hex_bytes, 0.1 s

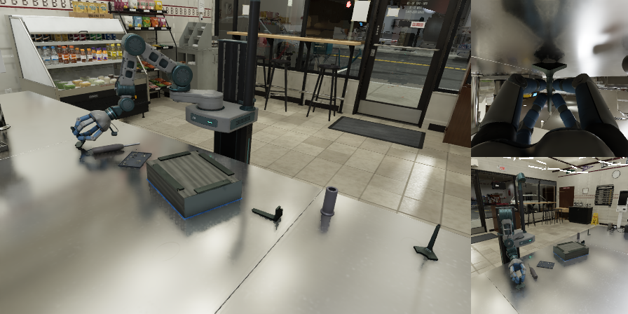R -711 535 1356, -73 44 -52, 16 -63 -76, 21, tips 0 -21 156, 21 0 156, 0 20 156, -20 0 156. Base. Camera 1358, 2 41 91, 100 -5 0

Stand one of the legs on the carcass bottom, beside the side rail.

800800800800800800AC780076480D8A980080C80088480C75780080C800800800
